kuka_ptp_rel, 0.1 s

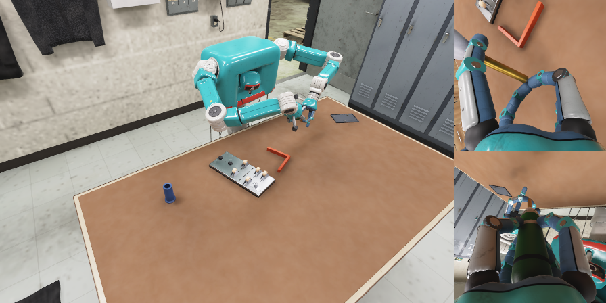R joints 66 39 -43 87 -68 78 52, 467 -45 246, -22 73 -65, -97 -13 19, 28, tips 0 -21 122, 22 0 122, 0 20 123, -19 0 122. L joints 67 54 -68 115 -100 47 -105, 440 62 144, 16 -62 -77, -99 -8 -14, 0, tips 0 5 111, 75 0 121, 0 -5 111, -76 0 121. Torso joints 408. Base. Camera 1071 -954 895, -60 48 -65, 63 78 0

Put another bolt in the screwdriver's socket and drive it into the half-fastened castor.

R: GRIP(12.8)
L: PTP_REL {A1 0.04, A2 -0.05, A3 0.00, A4 -0.04, A5 0.01, A6 0.02, A7 0.02}
